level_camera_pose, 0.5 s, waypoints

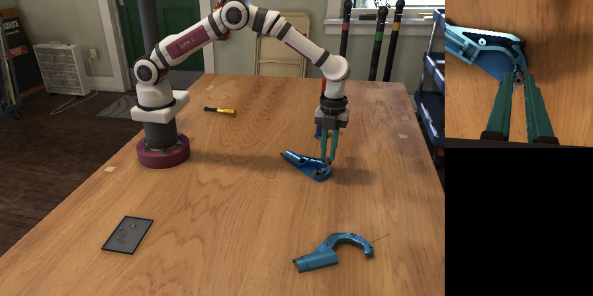R 269 516 847, 0 100 -1, 90 -1 -44, 13. Camera 581, -2 49 87, 100 5 0
R567629462500600499590499456013

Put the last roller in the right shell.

R566631462499600499590500457000
